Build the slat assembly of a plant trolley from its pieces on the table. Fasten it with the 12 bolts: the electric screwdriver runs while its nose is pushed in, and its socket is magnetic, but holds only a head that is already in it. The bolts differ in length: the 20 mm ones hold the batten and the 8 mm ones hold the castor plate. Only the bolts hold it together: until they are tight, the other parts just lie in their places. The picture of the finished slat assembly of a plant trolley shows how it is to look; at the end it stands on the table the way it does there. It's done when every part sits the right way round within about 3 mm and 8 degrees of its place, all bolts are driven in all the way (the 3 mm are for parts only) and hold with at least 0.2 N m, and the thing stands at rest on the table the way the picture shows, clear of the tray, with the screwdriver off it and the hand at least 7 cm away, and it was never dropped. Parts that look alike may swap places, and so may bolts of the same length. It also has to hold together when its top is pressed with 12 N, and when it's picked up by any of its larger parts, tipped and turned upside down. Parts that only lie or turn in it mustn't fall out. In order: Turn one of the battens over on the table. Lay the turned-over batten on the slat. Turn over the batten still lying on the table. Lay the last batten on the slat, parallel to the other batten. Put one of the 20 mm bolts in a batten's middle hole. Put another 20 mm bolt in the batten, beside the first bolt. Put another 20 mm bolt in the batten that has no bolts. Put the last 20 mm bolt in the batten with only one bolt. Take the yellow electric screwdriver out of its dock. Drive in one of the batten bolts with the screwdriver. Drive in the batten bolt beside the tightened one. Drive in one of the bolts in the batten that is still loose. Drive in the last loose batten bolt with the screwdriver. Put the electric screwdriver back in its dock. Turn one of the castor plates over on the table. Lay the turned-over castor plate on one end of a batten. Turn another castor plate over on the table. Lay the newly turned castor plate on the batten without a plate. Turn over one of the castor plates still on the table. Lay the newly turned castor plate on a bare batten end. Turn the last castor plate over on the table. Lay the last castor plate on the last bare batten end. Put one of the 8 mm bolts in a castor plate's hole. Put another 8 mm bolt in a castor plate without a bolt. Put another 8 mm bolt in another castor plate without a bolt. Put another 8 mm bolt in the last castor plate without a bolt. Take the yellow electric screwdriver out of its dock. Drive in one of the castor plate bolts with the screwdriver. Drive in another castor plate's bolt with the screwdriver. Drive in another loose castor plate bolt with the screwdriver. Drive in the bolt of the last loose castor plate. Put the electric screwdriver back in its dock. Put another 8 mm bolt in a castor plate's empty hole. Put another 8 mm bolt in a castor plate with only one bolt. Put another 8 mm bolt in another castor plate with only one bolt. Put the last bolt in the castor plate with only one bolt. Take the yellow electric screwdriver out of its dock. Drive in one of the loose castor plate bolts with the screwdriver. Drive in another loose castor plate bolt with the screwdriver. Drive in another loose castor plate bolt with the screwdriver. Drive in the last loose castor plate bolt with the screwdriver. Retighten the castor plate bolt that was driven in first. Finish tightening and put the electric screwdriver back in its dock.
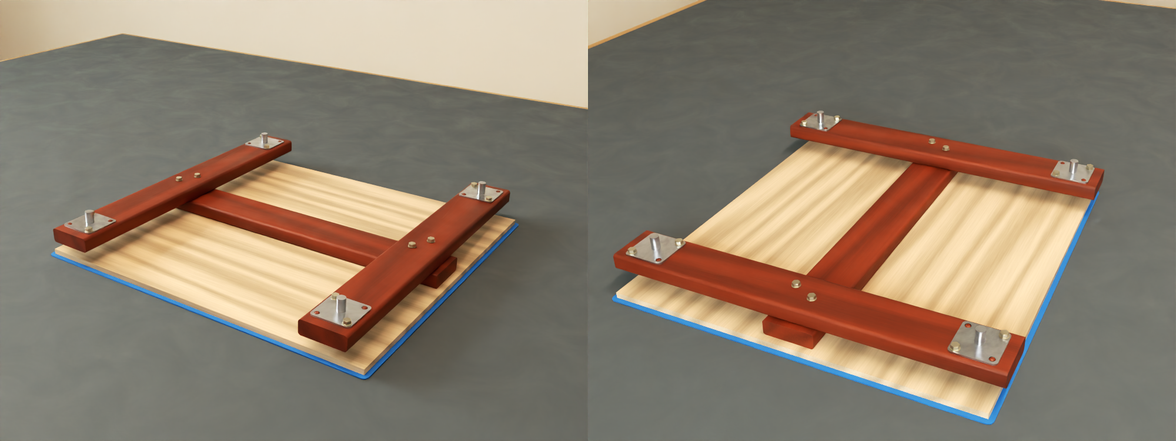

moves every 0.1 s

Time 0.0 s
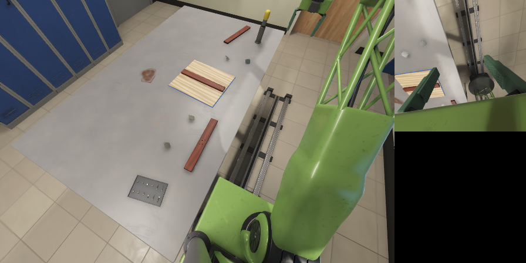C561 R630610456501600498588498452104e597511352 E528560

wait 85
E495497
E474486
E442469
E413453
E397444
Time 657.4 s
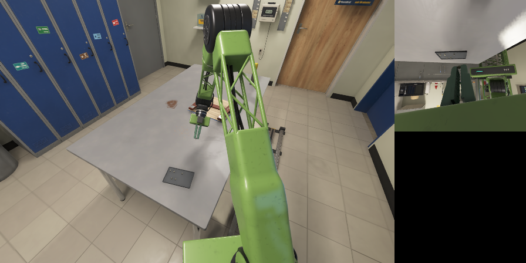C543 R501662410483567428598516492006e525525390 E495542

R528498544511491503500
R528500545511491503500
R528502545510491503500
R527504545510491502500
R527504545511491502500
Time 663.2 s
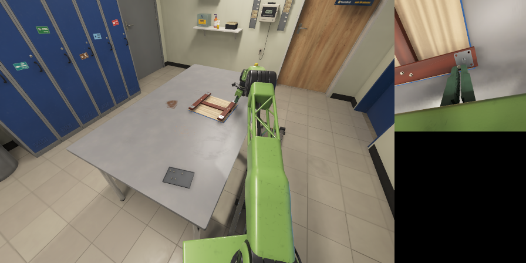C543 R582682539484598512554499584006e575585424 E495542

R500501500
R500500500
R500499500
R501499499
R502499499
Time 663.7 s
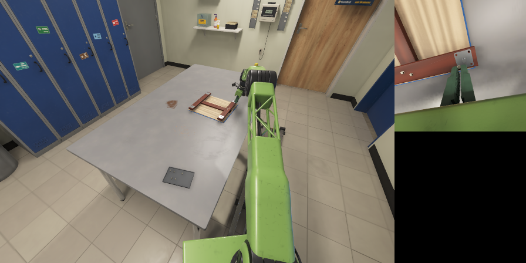C543 R582682538484598512554499584006e575585424 E495542

R501500499
hold
R500502500
R500503500
hold
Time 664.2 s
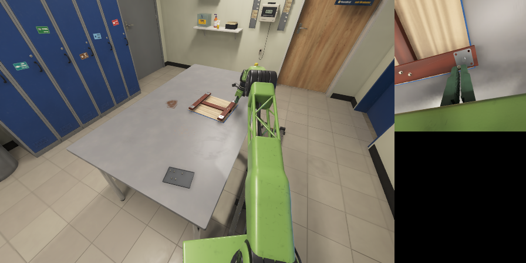C543 R583683538484598512554499584006e575585424 E495542

hold
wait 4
R500501501
R500502500
R500503500
R500502500
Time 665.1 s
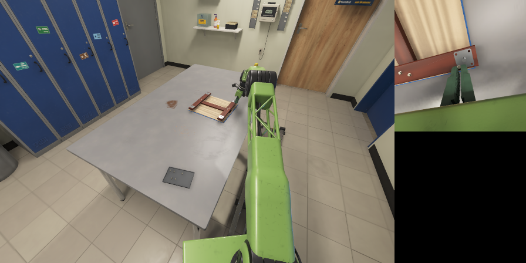C543 R583683538484598512554499584006e575585424 E495542

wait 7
R500500500
R500498500
hold
R500499499
R500501499
R500501500
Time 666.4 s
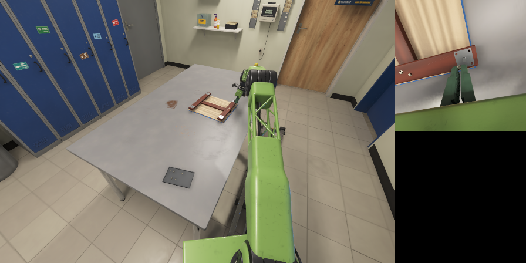C543 R583683538484598512554499584006e575585424 E495542

R500503500
R500504500
hold
hold
hold
hold
hold
R500501500
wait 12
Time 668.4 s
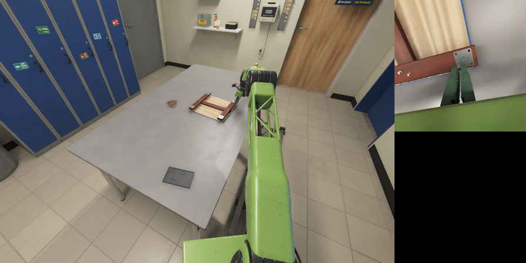C543 R583683538484598512554499584006e575585424 E495542

hold
hold
hold
hold
hold
hold
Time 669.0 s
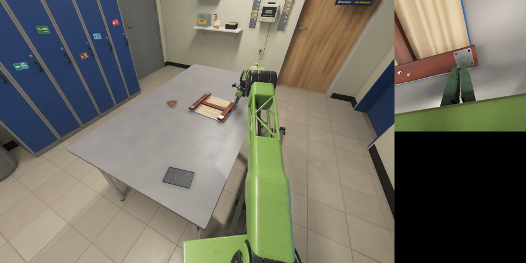C543 R583683538484598512554499584006e575585424 E495542

hold
hold
hold
hold
hold
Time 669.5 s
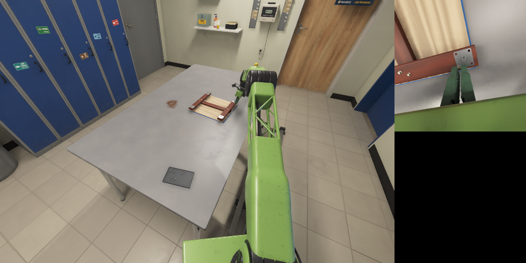C543 R583683538484598512554499584006e575585424 E495542

hold
hold
hold
hold
hold
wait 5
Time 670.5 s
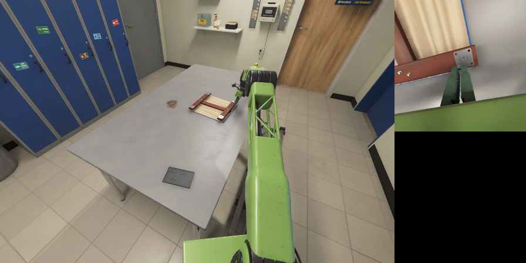C543 R583683538484598512554499584006e575585424 E495542

hold
hold
hold
hold
hold
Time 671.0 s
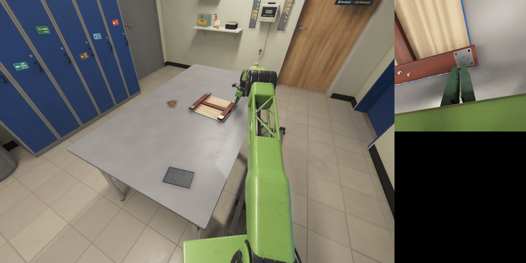C543 R583683538484598512554499584006e575585424 E495542

hold
hold
hold
hold
hold
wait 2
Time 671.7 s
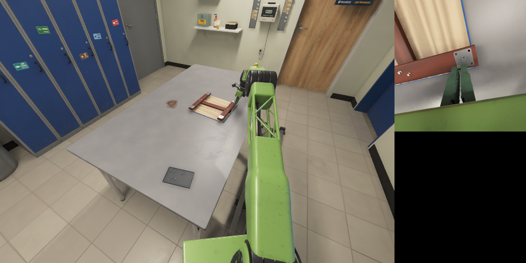C543 R583683538484598512554499584006e575585424 E495542

R500501500500500500514
R500501500500500500505
hold
hold
R500500500
